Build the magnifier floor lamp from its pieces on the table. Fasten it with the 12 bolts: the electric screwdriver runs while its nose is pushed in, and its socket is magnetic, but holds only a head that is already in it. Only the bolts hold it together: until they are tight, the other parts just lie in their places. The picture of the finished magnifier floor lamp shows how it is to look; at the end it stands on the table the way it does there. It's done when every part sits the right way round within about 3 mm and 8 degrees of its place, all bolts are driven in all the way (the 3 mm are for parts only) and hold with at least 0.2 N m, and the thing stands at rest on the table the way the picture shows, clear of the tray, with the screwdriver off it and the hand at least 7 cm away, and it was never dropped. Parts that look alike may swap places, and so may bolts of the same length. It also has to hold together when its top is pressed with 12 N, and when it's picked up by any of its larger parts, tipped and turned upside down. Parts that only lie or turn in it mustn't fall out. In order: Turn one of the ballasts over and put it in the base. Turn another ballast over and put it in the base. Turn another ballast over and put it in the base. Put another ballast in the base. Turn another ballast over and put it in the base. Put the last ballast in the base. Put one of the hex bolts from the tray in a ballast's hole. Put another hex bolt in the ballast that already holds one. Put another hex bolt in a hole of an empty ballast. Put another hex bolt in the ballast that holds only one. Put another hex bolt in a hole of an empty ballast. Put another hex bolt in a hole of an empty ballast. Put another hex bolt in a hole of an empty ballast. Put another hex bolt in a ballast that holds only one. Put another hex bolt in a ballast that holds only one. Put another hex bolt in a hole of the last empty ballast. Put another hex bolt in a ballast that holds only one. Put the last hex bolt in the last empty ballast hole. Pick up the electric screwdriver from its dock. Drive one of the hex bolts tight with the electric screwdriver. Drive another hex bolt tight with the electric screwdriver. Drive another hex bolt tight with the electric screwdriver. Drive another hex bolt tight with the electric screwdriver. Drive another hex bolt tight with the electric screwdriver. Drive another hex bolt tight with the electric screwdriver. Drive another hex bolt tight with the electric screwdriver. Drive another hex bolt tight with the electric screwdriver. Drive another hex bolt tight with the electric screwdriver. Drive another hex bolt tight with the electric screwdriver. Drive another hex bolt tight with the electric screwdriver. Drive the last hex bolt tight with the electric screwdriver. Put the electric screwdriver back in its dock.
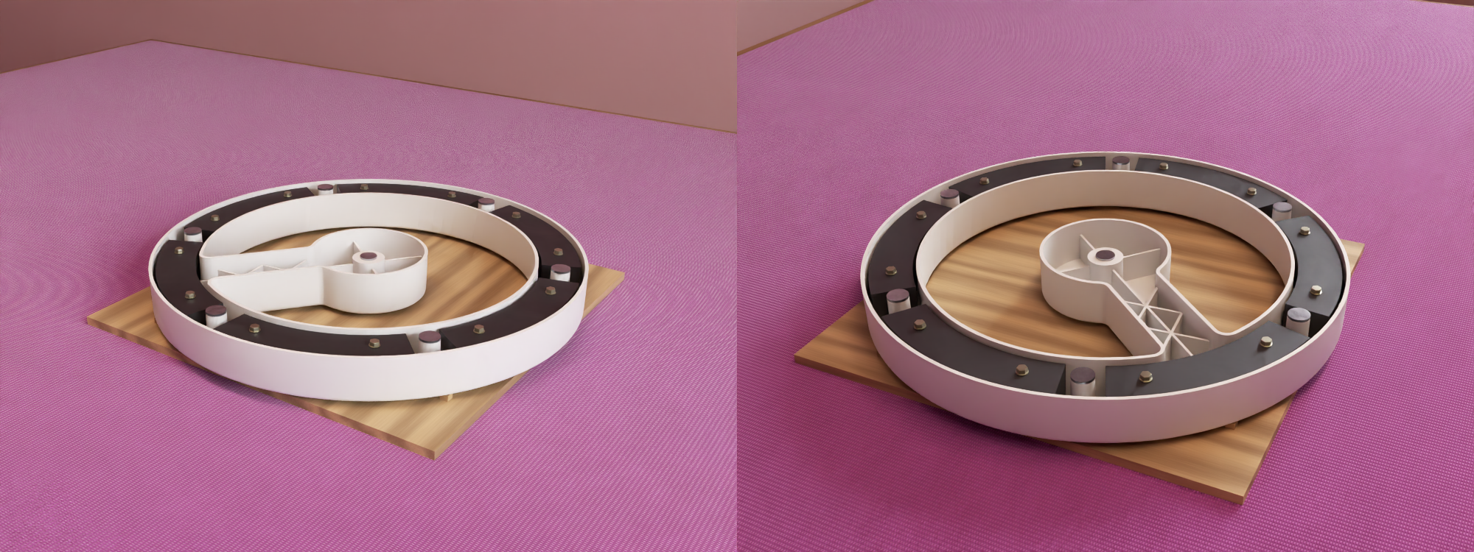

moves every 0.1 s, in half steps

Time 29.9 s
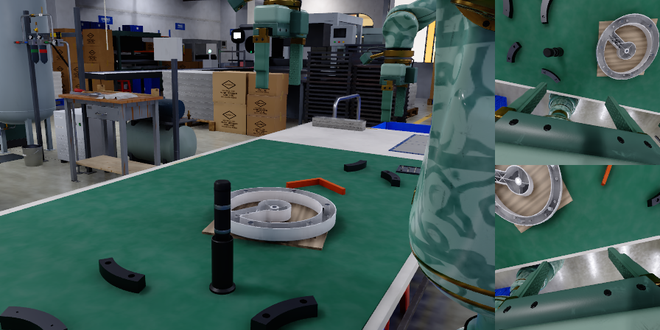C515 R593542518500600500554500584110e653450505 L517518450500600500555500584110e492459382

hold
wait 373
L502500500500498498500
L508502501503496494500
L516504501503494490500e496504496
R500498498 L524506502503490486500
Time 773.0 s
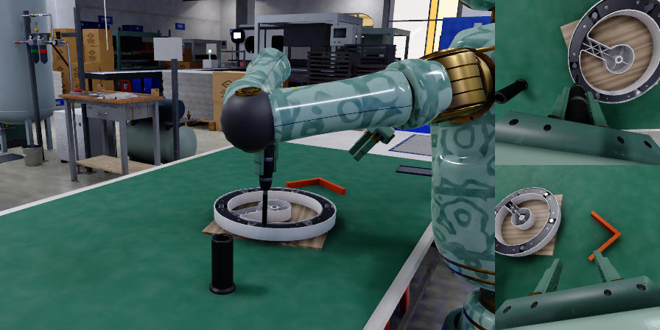C515 R582577563436577503505500600060e684557574 L514567483500600500575500567029e505528413

hold
hold
hold
L500506498
hold
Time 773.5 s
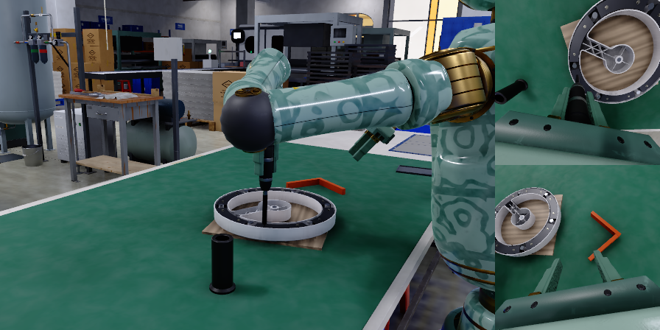C515 R582577563436577503505500600060e684557574 L514568483500600500575500567029e505528413

L498506498
hold
hold
hold
L500506498
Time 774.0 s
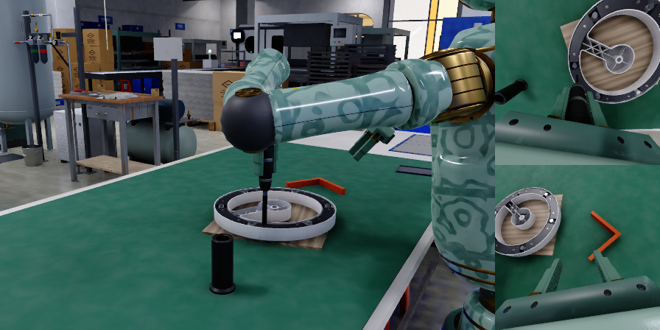C515 R582577563436577503505500600060e684557574 L514568483500600500575500566029e505528413

hold
hold
L500506498
hold
hold
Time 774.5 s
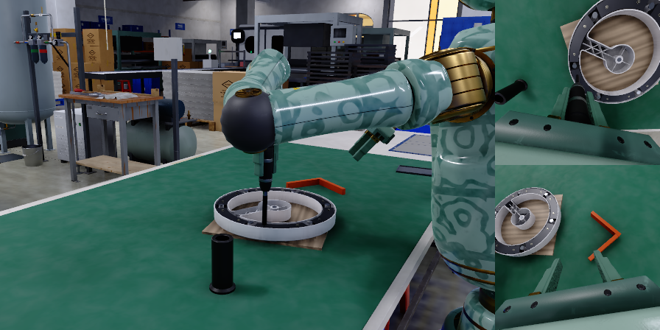C515 R582577563436577503505500600060e684557574 L514568483500600501575500567029e505528413

L502506498
hold
hold
L500506498
hold
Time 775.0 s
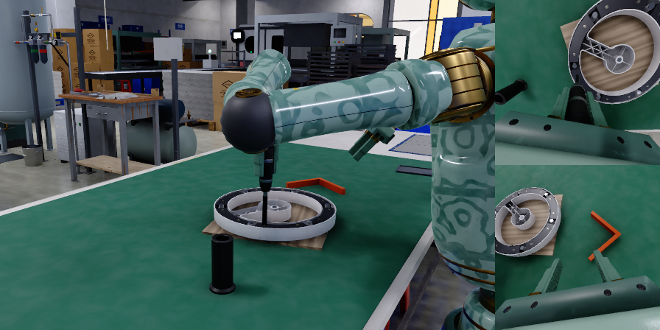C515 R582577563436577503505500600060e684557574 L514568483500600501575500567029e505529412

L500506498
hold
L500508500
hold
hold
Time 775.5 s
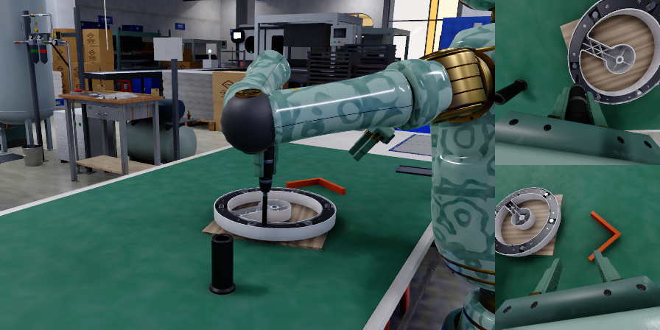C515 R582577563436577503505500600060e684557574 L514568483500600500575500567029e505529413

hold
hold
hold
L500506498
L502508498
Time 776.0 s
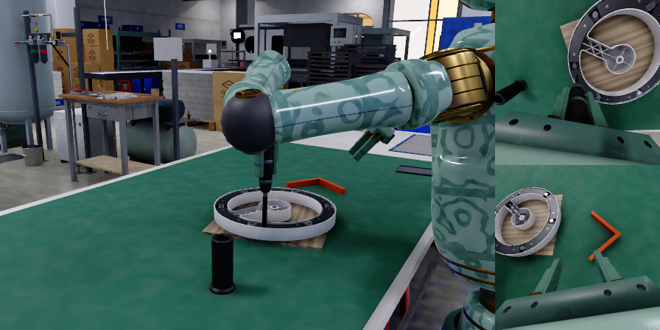C515 R582577563436577503505500600060e684557574 L514569483500600500575500567029e505529413

hold
hold
hold
hold
hold
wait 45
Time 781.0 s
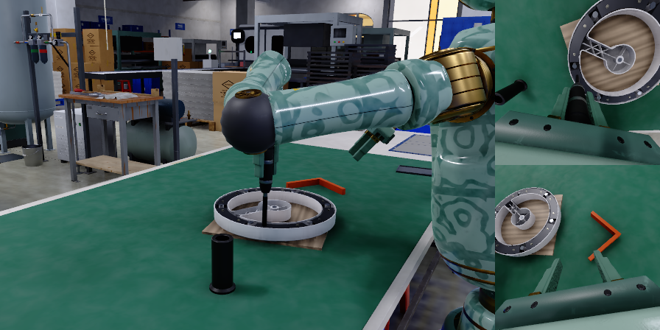C515 R582577563436577503505500600060e684557574 L514569483499600500575500567029e505529413

L500498498
L502486498
L501468494498498500500
L497444488498496500500
L487442463500488500500
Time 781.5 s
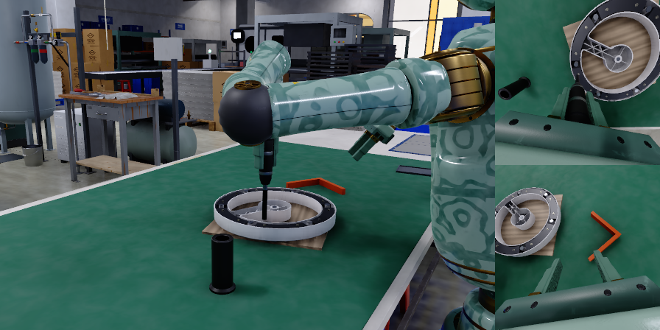C515 R582577563436577503505500600060e684557574 L513562482500600500574500568029e504524412

L472454431500476500500
L464462412500468500500
L462464410500466500500
L462462408500466500500
L462464406498466500500
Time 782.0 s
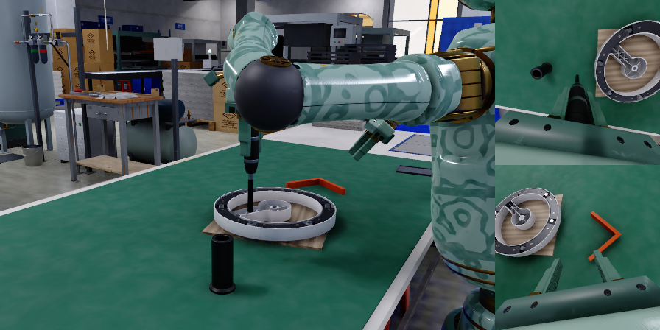C515 R582577563436577503505500600060e684557574 L505552462500600500555500584029e512516390

L462472408498468500500
L464480412498472500500
L469488419500480500500
L470498427500488500500
L477502444
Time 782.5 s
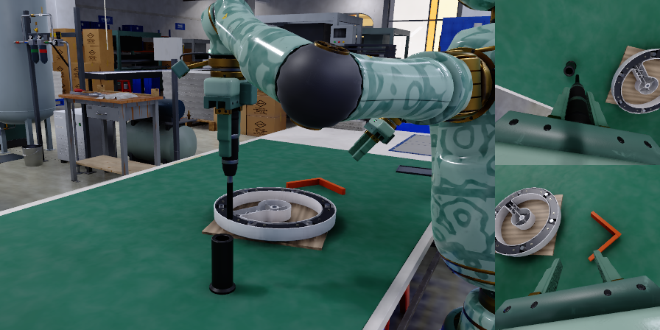C515 R582577563436577503505500600060e684557574 L495547437500600500532500595029e524513373

L485502465
L491500483
hold
L500498498
hold
hold
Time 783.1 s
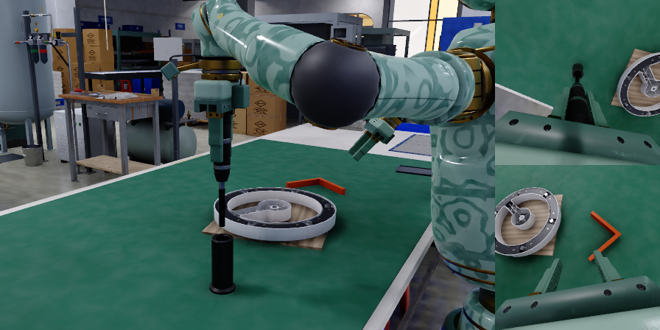C515 R582577563436577503505500600060e684557574 L492547432500600500532500595029e526512371

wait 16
L502500500
L502508500
L502518500
L500534500
L500548498
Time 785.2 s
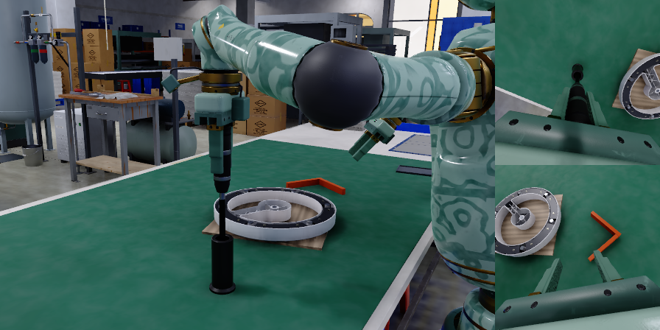C515 R582577563436577503505500600060e684557574 L492554432500600500532500595029e527512370

L498556498
L498558500
L500558500
L500554500
L502542500
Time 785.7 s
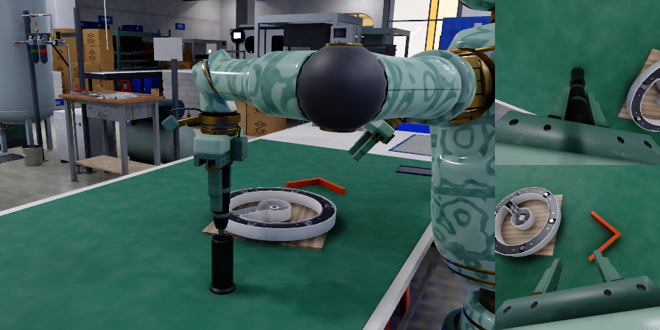C515 R582577563436577503505500600060e684557574 L492570432500600500532500595029e528513369

L502526500
L502510500
hold
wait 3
L500500498
L500502498
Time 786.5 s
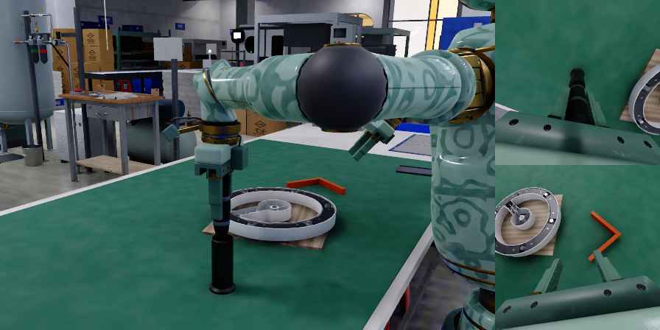C515 R582577563436577503505500600060e684557574 L492573432500600500532500595029e528513369

L502506498
L504506500
L504506500
L502506500
L500506500
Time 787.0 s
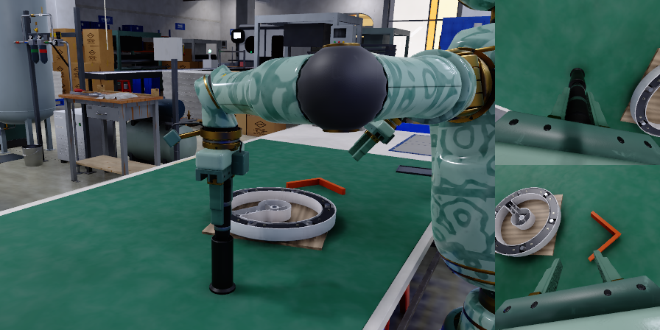C515 R582577563436577503505500600060e684557574 L492575432500600500532500595029e528513369

L500506500
L502504500
hold
L500500500
L500498500
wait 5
L500500500500500500535
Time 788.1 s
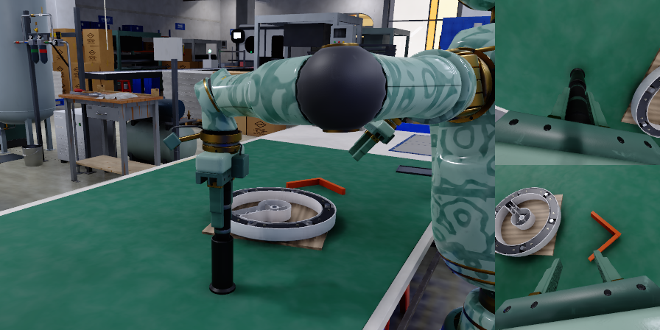C515 R582577563436577503505500600060e684557574 L493576432500600500532500595029e528513369

hold
hold
hold
hold
L500492500
